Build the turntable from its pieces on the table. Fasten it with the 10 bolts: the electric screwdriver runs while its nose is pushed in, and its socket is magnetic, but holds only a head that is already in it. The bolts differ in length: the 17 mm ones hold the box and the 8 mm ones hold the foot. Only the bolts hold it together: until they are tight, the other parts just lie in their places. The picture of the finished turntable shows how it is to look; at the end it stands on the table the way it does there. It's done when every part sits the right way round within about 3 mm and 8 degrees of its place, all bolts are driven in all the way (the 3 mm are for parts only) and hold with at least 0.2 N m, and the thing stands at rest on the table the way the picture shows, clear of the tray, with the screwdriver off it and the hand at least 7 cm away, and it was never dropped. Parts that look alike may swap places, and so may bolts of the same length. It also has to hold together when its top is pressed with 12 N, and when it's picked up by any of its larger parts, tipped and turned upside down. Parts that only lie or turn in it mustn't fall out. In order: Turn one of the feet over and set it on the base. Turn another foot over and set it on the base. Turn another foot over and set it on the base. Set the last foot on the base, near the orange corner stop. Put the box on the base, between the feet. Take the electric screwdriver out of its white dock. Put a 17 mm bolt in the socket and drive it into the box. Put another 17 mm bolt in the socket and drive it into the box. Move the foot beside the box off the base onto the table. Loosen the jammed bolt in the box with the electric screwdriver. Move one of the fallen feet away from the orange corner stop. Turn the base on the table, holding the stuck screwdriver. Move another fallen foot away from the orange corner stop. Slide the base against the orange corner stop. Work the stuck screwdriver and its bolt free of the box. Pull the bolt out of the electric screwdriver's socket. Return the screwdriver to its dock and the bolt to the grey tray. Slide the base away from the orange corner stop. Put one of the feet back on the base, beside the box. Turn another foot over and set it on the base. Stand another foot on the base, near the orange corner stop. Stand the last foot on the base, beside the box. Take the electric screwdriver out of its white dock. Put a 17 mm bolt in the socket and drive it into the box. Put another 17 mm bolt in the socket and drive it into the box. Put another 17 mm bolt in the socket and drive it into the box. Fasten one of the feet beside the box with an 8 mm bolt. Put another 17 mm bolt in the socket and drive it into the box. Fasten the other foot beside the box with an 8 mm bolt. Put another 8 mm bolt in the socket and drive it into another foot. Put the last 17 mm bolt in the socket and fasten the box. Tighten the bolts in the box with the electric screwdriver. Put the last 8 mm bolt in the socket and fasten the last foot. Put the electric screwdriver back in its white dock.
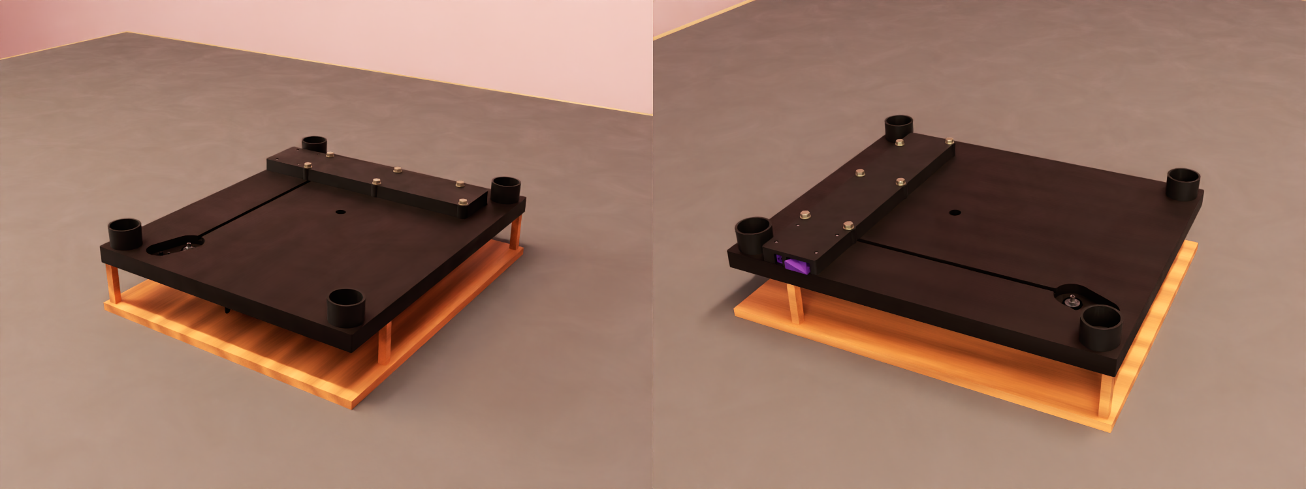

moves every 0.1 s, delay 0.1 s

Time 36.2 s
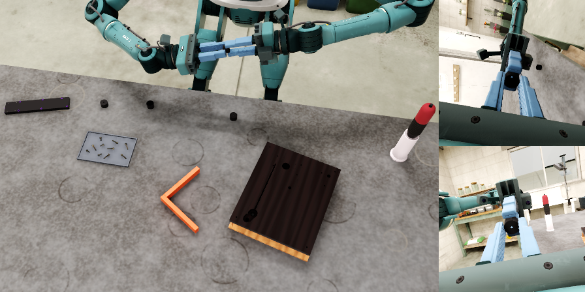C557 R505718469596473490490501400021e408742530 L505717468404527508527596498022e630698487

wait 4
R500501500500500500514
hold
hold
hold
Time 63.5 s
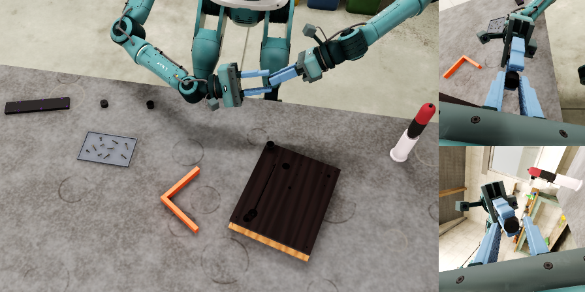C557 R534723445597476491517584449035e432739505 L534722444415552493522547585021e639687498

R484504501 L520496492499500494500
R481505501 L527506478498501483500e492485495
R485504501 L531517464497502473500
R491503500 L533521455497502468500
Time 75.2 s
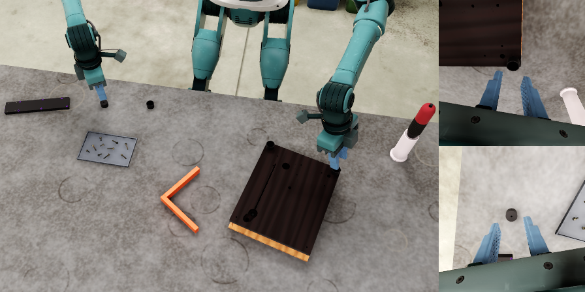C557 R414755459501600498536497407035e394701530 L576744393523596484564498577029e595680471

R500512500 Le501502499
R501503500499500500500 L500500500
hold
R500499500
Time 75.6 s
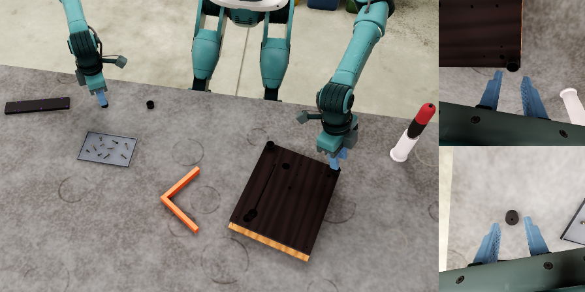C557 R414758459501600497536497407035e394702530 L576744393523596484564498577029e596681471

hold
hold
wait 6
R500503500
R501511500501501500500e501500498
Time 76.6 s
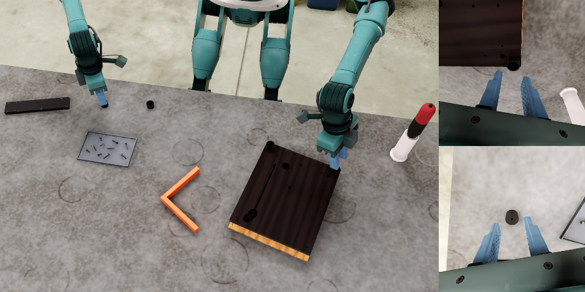C557 R414759459501600497536497407035e394702531 L576744393523596484564498577029e596681471

R501516500
R501514500
R500509500
R500504500
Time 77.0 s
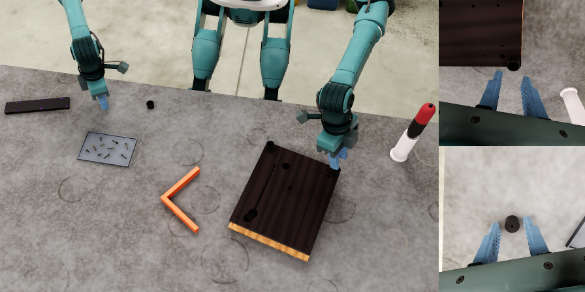C557 R414764459501600498535498406035e394703530 L576744393523596484564498577029e596680471

R500501500
hold
R500500500500500500474
hold
hold
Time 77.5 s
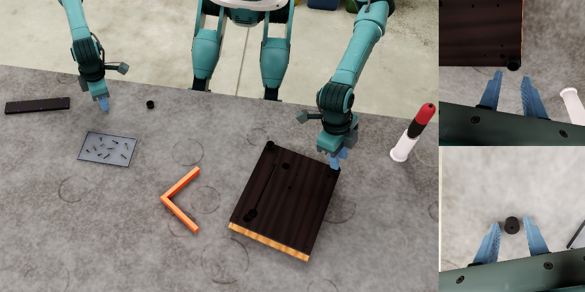C557 R414765459501600498535498406028e394703530 L576744393523596484564498577029e596680471

hold
hold
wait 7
R500499500
R500492500
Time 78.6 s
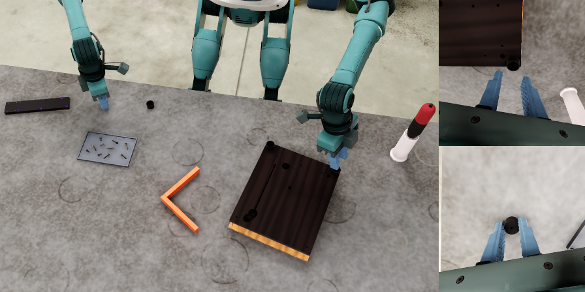C557 R414765459501600498535498407021e394703530 L576744393523596484564498577029e596680471

R500481501
R501476501
R501478500
R500486499
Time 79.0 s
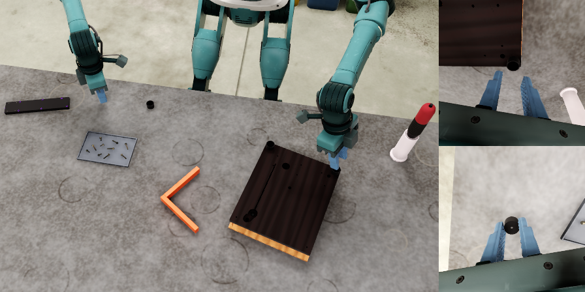C557 R414756459501600498535498407021e394700530 L576744393523596484564498577029e596680471

R500494499
hold
hold
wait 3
B503499494
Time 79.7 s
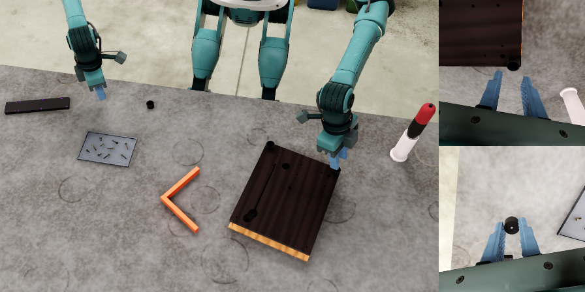C557 R414754459501600498535498407021e394700530 L576744393523596484564498577029e596680471

B512495480
B523489463
B531485449
B535482441
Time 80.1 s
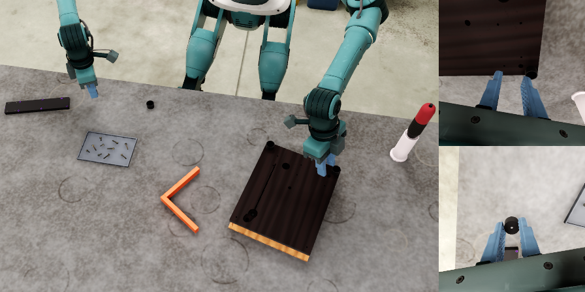C557 R402754462501600498528498404021e386700535 L558744383522596482569498572029e580680456

B534483442
B529486451
B520490465
B509495484
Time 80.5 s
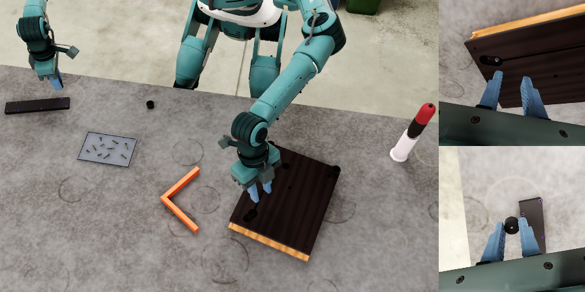C557 R377754470501600498512498401021e374700545 L518744368519596479580498560029e554681438

hold
hold
hold
hold
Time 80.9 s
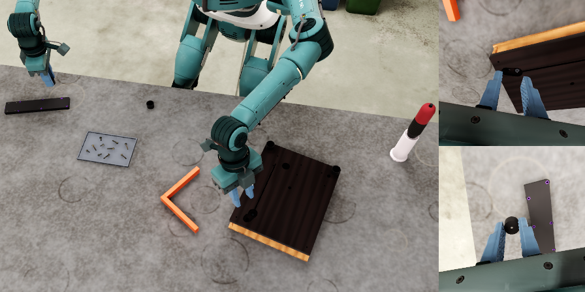C557 R375754472501600498511498401021e374700546 L515744367518596478581498559029e554681437

hold
hold
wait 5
L500500500500500500506
R506498495497498500500 L494498505503501504500
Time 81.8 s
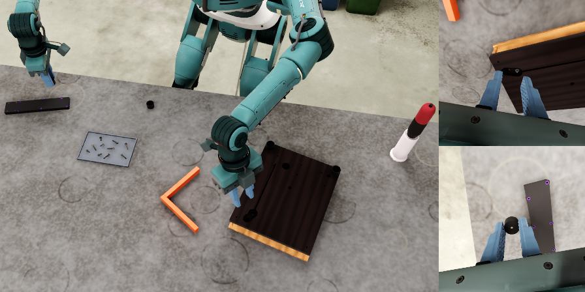C557 R375754472501600498511498401021e373700546 L515744367518596478581498558029e554680437

R515494488492494499500 L484496512506502510500
R524489481486490498500 L473492520510502516500
R533485475481487497500 L463487526515504522500
R538481471479485496500 L459485530517505525500
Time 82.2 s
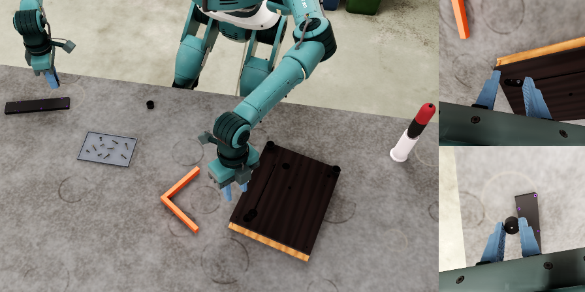C557 R383751465504598482521482404021e373700547 L506741374500599490582506556035e556681437

R541479470478484496500 L460485531517504525500
R542478470477484496500 L461485532517504525500
R542478471477484496500 L460484532517504526500
R542479471477484496500e501503497 L461483531517505526500
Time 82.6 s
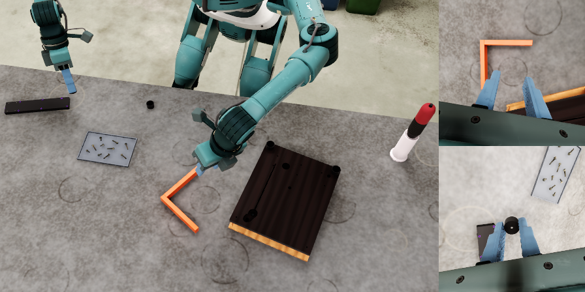C557 R401742452517587453541451423021e373702547 L488733388463591515580524555035e559686436

R544478470477484496500 L461482531518505526500
R544478471477484496500 L461482530518504526500
R544479471477484496500 L460484530517504526500
R542477471477485496500 L461482530517504526500
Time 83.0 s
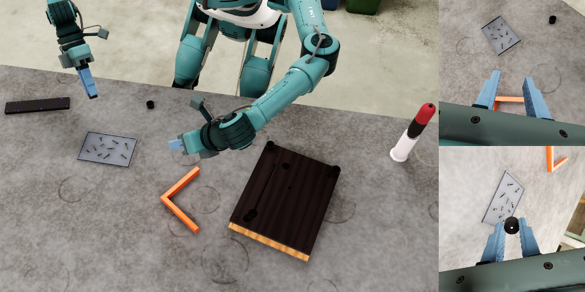C557 R419733439535565433552427456021e374705542 L471724401434563540572539558035e559695435

R542477472477485497500 L464480530517504526500
R542477473477484497500e508513476 L471482525514504522500
R541478474478485496500 L480487518510503516500e493516500
R533481478482488497500 L489492510506502509500
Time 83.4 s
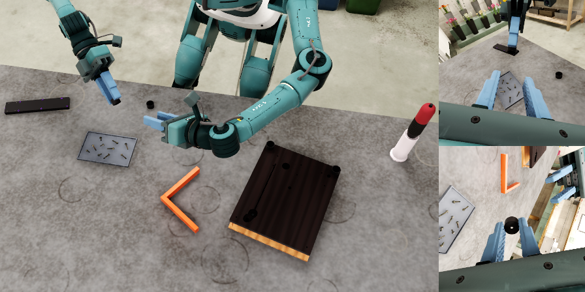C557 R436724428552542426554417492021e377710535 L458717412421530554561548563035e556704435

R524486485487491498500 L495496504
R513494492492495499500 L499500501501500501500
L500500500
hold
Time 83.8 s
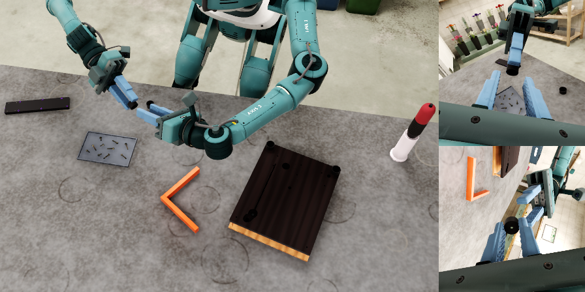C557 R447718420564524427551416517021e381716527 L455714414420520556558549565035e555706435

hold
hold
hold
R500500500
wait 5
L495501503
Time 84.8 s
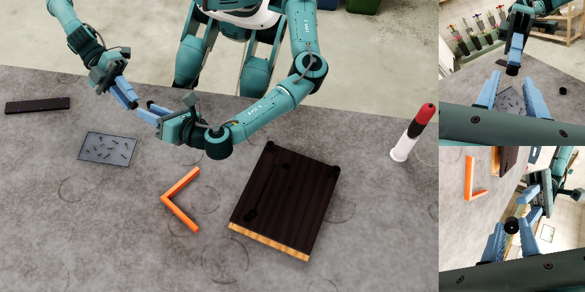C557 R447718420564524427551416517021e381716527 L455714415420520556558549565035e555706435

L489503507
L486505509
L486505508
L488504507
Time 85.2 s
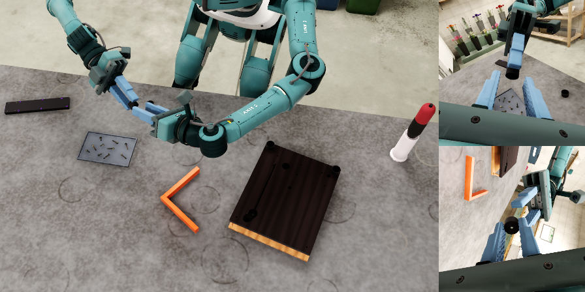C557 R447718420564524427551416517021e381716527 L450716417420520556558549565035e553707435

L491502506
L495501504
hold
hold
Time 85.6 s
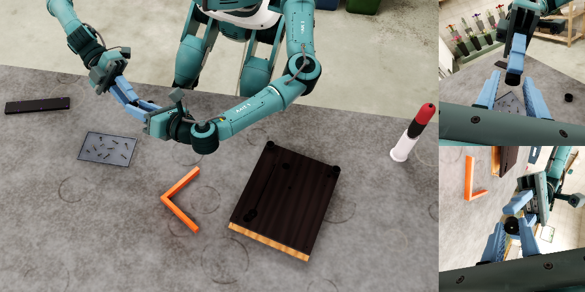C557 R447718420564524427551416517021e381716527 L447717420420520556558549565035e552708435

L500500500500500500474
hold
hold
hold
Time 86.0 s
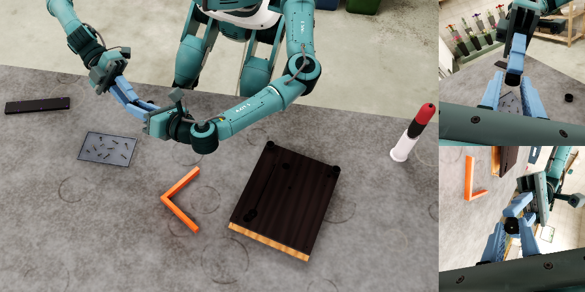C557 R447718420564524427551416517021e381716527 L447717420420520556558549565022e552708435

hold
hold
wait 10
R501500500500499500514
hold
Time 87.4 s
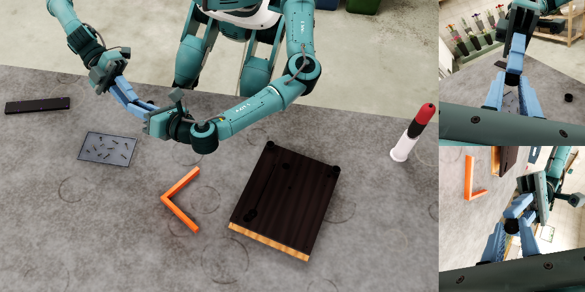C557 R447718420564524427551416517025e382716527 L447717420420520556558549565022e552708435

R500500500500500500500
hold
hold
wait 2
R496498505 L507499495499500499500
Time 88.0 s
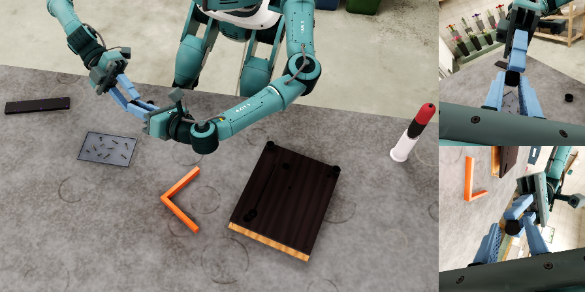C557 R447718420564524427551416517035e382716527 L447717420420520556558549565021e552708435

R491496511 L517498488498500498500
R489496514 L528502480494499494500
R491496513 L535509474489499489500
R494497508 L541512471486499485500
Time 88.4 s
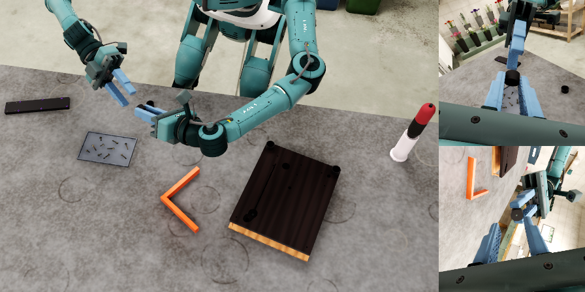C557 R444717424564524427551416517035e380716531 L454717415420526555560549563022e555705435

L544514469484499483500
L545514467483498482500e512477501
L544514468483498482500
L544513467483499482500
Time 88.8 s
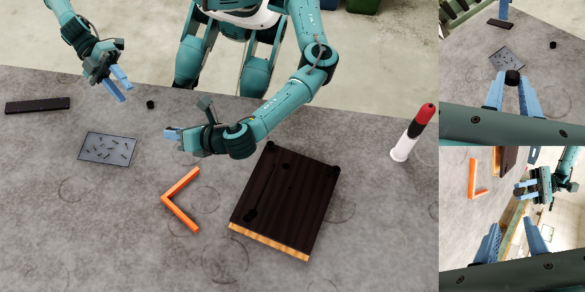C557 R442716426564524427551416517035e379715533 L475724399431560541571547552022e562695435

L545513467483499483500
L545513468483498483500
L547513468483498483500
L547512467483498482500e507487503
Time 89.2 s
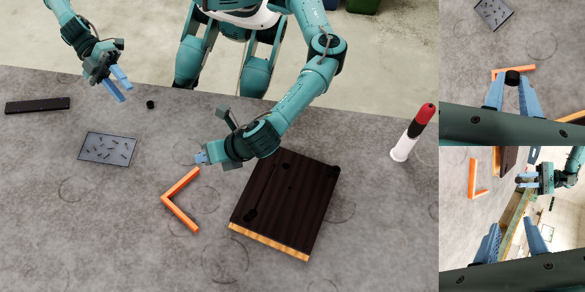C557 R442716426564524427551416517035e379715533 L494730385449583521582539543021e566689436

L546512465483498482500
L545511465484499483500
L546510465484499483500
L547510464483498482500
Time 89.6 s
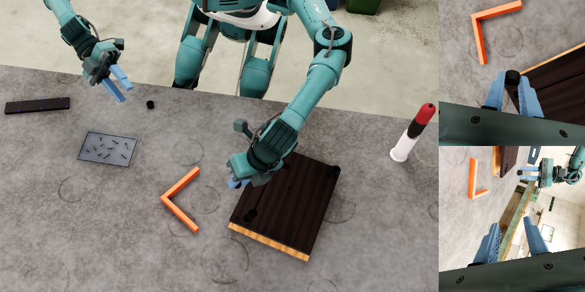C557 R442716426564524427551416517035e379716533 L512736372470595501589528537021e567687437

L546509465483498483500
L548509465482498483500
L548509466482498483500e508498502
L544509468484499484500
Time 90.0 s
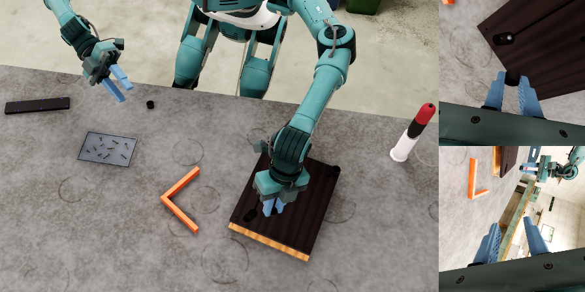C557 R442716426564524427551416517035e379716533 L536741354499596472593511534021e570686438

L538509472486499485500
L528512479489499489500
L517517487493499494500
L508520494497499497500
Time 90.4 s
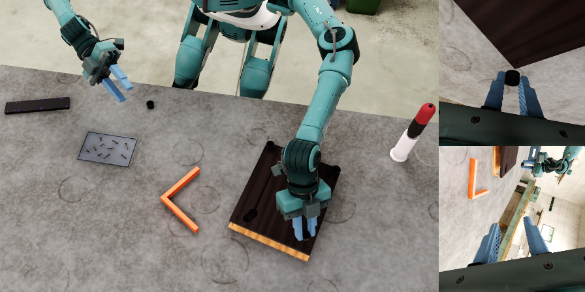C557 R442716426564524427551416517035e379716533 L552746343517588455594499534021e571689438

L502521498
L499515500
hold
hold
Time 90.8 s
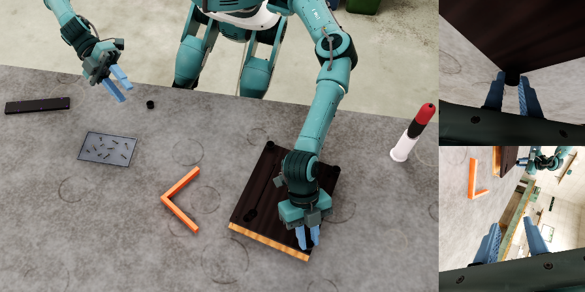C557 R442716426564524427551416517035e379716533 L553753342519586454594498535021e570691437

hold
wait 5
L500501500
L499503499
L499505498
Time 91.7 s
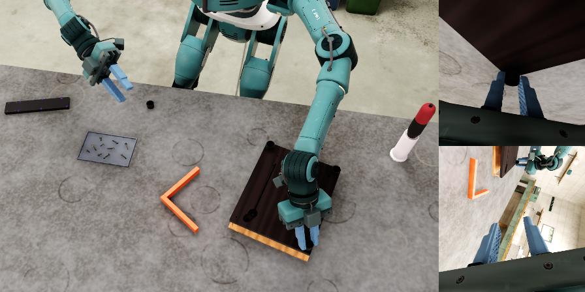C557 R442716426564524427551416517035e379716533 L553753342519587454594498535021e570692437

hold
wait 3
L500502500500500500500
hold
hold
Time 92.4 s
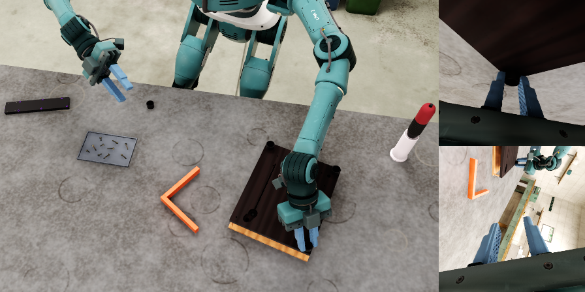C557 R442716426564524427551416517035e379716533 L553754342519586453594498535021e569692437

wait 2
L500502500500500500514
L500502500500500500508
L500501500
hold
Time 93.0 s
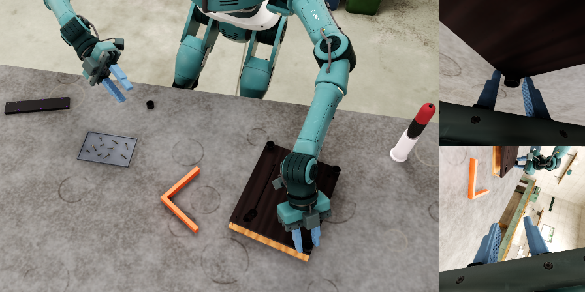C557 R442716426564524427551416517035e379716533 L553755342519586453594498535030e570692437

hold
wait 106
R500493501 L500491500
R499482501 L499480501500500500506
R499468501 L492476508501499501500
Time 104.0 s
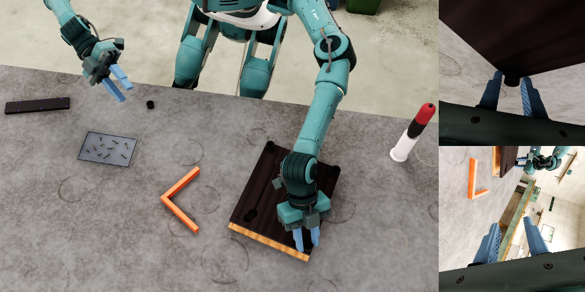C557 R442715426564524427551416517035e378716533 L553753342519586453594498535029e570692437

R500458500e499477494 L483480519503498502500
R500454500 L474488529505497503500
R500454501 L467497537506496504500
R500463501 L465504540507495505500
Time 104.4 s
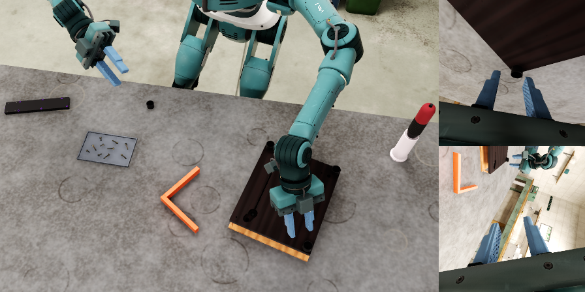C557 R442696426564524427551416517035e378705530 L544745351517589458592500538035e573683439

R500474500 L466504539507494505500
R500485499 L465504539507495505500
L463503540507495505500
L463504540507495505500e493492500
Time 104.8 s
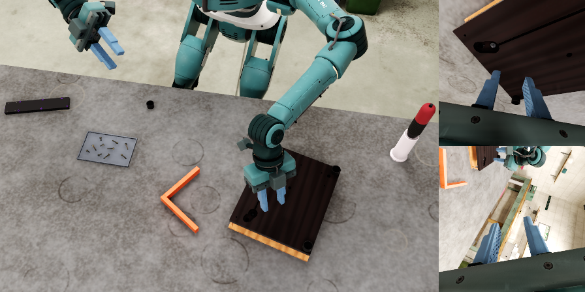C557 R442686426564524427551416517035e379702528 L528746369514594468589502546035e574681440

L463504539507495505500
L464504539507495505500
L463504539507495505500
L464504539507495505500
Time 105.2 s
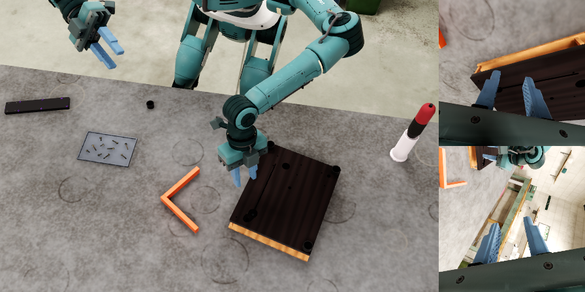C557 R442686426564524427551416517035e379702528 L512748386509597479585503553035e570678439

L464504540507495505500
L464504539507495505500e484497498
L463503537507496505500
L463502537506496504500
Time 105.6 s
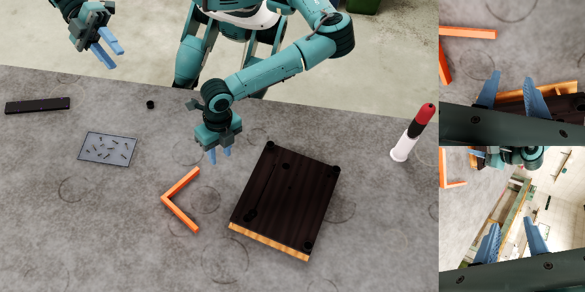C557 R442686426564524427551416517035e379702528 L496749404504599489580504560035e563678439

L464502538506495504500
L463502540507495505500
L463502540507495505500e479499500
L463502540507495505500
